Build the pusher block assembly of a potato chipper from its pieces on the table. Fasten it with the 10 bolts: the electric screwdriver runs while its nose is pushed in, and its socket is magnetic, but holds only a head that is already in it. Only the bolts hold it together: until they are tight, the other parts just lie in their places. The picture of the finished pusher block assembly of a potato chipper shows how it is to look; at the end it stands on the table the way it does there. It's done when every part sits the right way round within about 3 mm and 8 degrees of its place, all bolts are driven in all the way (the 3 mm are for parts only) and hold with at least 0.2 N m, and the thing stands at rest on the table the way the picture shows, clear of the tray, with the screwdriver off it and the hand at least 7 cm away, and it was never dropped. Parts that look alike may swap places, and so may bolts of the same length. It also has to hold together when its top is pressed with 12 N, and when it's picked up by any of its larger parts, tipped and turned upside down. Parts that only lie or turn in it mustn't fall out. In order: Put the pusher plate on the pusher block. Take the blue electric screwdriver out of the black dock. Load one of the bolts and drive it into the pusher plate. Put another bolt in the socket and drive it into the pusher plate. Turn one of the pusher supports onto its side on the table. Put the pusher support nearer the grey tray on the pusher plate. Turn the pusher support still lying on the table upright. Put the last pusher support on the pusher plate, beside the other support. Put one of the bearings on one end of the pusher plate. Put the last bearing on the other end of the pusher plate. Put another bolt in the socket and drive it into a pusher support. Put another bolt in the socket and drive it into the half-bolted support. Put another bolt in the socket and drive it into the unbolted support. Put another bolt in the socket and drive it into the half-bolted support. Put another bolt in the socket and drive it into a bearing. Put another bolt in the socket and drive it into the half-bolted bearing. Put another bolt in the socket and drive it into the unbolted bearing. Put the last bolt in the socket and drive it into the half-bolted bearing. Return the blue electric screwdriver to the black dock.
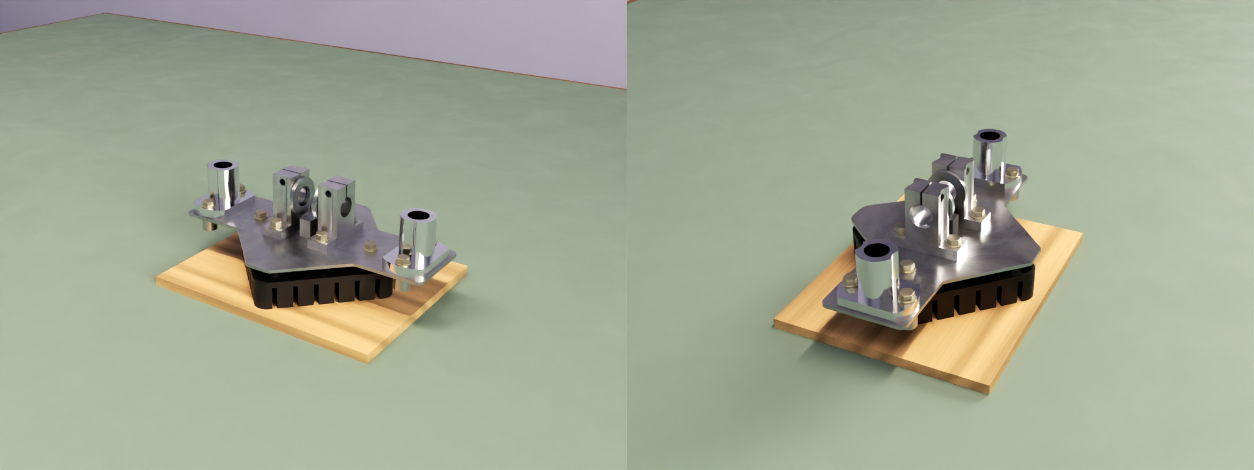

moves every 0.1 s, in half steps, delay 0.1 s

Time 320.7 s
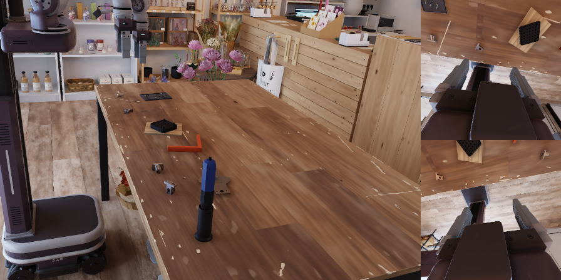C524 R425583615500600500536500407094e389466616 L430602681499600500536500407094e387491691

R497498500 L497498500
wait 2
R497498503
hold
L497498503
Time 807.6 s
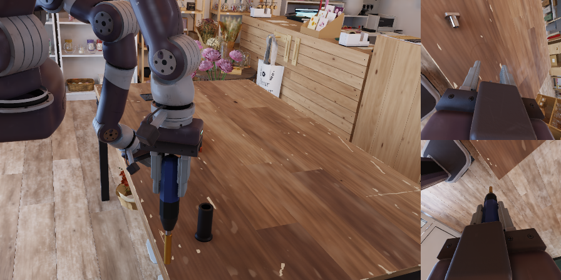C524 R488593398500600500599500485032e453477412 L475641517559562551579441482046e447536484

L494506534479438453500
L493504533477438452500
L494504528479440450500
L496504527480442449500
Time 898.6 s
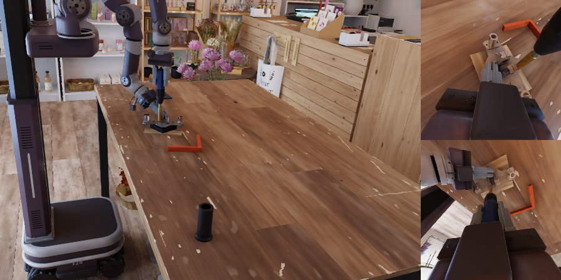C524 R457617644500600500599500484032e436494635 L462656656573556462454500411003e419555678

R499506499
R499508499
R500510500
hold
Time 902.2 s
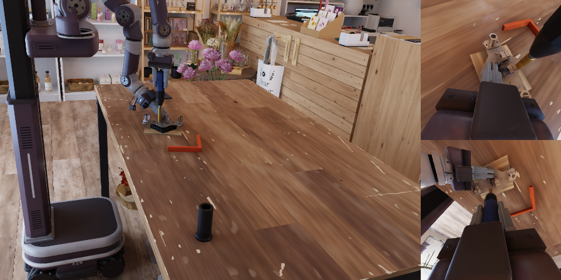C524 R457619643500600500599500485034e437496635 L462656656573557462454500411003e419555678

R499510501500504500490
R500510500501504499490
R499510501501502499490
hold
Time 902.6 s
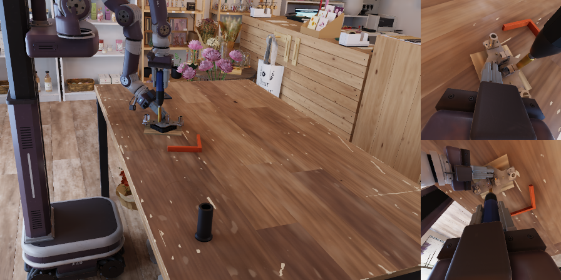C524 R457619644500600500599500484034e437496635 L462656656573557462454500411003e419555678

hold
hold
hold
hold
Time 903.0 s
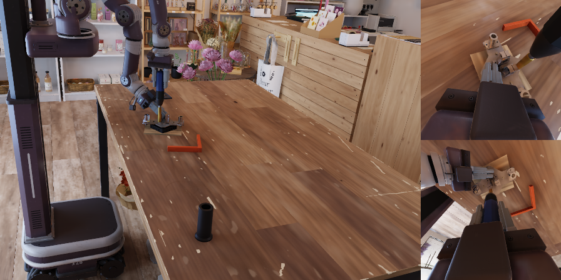C524 R457619644500600500599500484034e437496635 L462656656573556462454500411003e419555678

hold
R499504499
R500498497
R500490497
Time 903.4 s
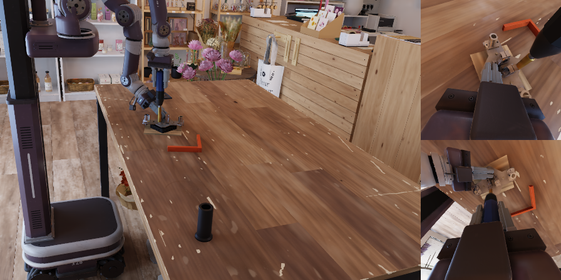C524 R457619644500600500599500484034e437495635 L462656656573556462454500411003e419555678

R500484497
R499484499
R497482500
hold
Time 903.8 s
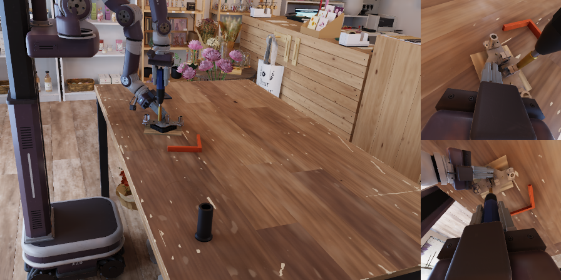C524 R457616643500600500599500483034e435493634 L462656656573557462454500411003e419555678

hold
hold
hold
hold
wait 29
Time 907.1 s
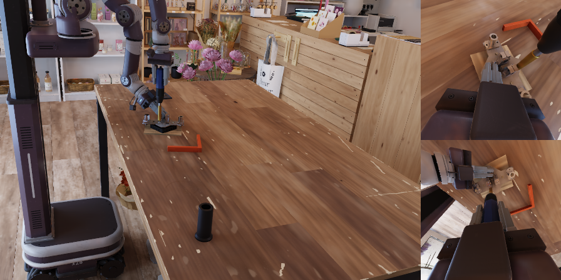C524 R457616643500600500599500484034e435493634 L462656656573556462454500411003e419555678

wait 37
R500494500 L494502503
R500486500 L493490504
R500476500 L492476506503500503500
R497462503 L491466514506500500500
R500452508 L487468530510500499506
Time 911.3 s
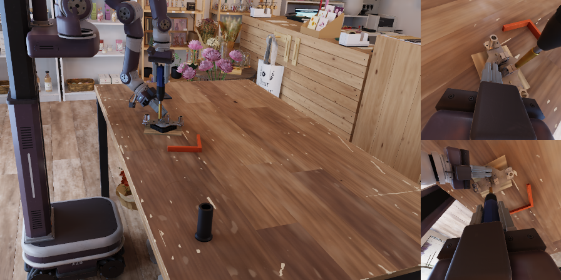C524 R458612643500600500599500483034e433490633 L461653657573558464454501411003e419550678

R508446520 L486472557518500499500
R520446537 L484480583530500499500
R528450557 L487488603540502500500
R534456571 L486494616542504503500
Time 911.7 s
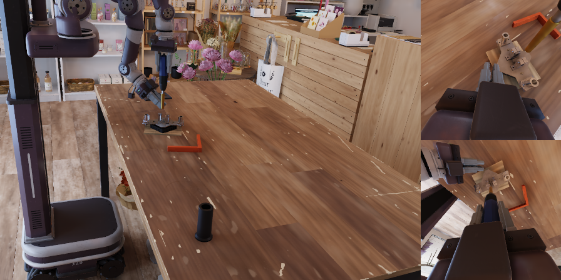C524 R461601650500600500599500483034e429484634 L458648673572564475453519414008e421542687

R534464576 L486494616542504506500
R532468578 L487494615544504507500
R534466579 L487496615544506510500
R535464578 L487498617541506513500
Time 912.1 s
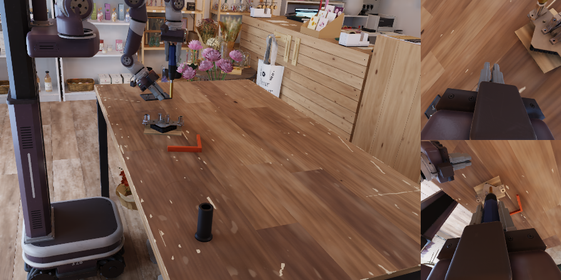C524 R469595667500600499599500483034e429486641 L455647697568573493448541425008e422536701

R535466572 L484498623541508516500
R531470559 L484498623538508518500
R523474542 L483500622535510521500
R513480527 L484500617532512521500
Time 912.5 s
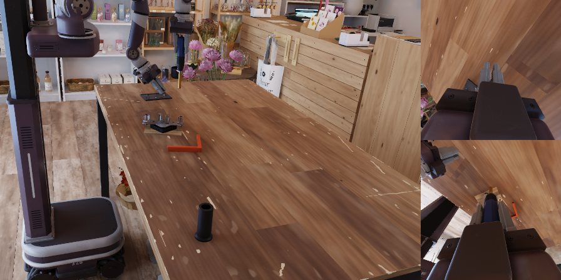C524 R476589680500600499599500483034e431489647 L452648723558581509437551442008e420531718

R506486514 L484498615530512524500
R501490507 L483496613527512524500
R501490504 L481498612523514526500
L481500603518514524500
